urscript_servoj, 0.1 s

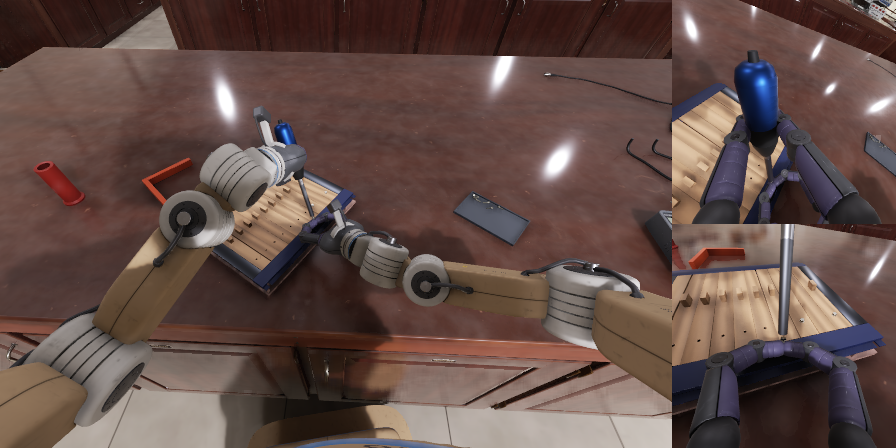R joints 44 20 -81 86 15 -36 142, 543 -22 31, 80 44 -41, 48 -88 0, 0, tips 0 -7 129, 0 5 130. L joints 42 -2 -39 88 -7 -59 142, 599 -14 177, 80 -38 -46, -22 -91 36, 14, tips 0 -10 150, 0 -40 157. Torso joints 440. Base. Head -8 50. Camera 104 -11 544, 63 -9 -77, -14 -99 0
servoj([0.7670, 0.3443, -1.4068, 1.5084, 0.2641, -0.6314, 2.4779]) # right
rq_move(255) # right
set_thumb([0.000, -0.007, 0.129]) # right
set_index([0.000, 0.005, 0.130]) # right
servoj([0.7247, -0.0407, -0.6762, 1.5355, -0.1172, -1.0344, 2.4853]) # left
rq_move(227) # left
set_thumb([0.000, -0.010, 0.150]) # left
set_index([0.000, -0.040, 0.157]) # left
set_torso([0.440])
set_base([0.000, 0.000, 0.0000])
set_head([-0.1382, 0.8737])

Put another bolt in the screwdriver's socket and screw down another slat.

set_thumb([0.000, -0.005, 0.129]) # right
set_index([0.000, 0.000, 0.126]) # right
servoj([0.7250, -0.0409, -0.6837, 1.5358, -0.1099, -1.0362, 2.4841]) # left
rq_move(255) # left
set_thumb([0.003, -0.058, 0.108]) # left
set_index([-0.003, 0.026, 0.139]) # left
set_head([-0.1365, 0.8737])
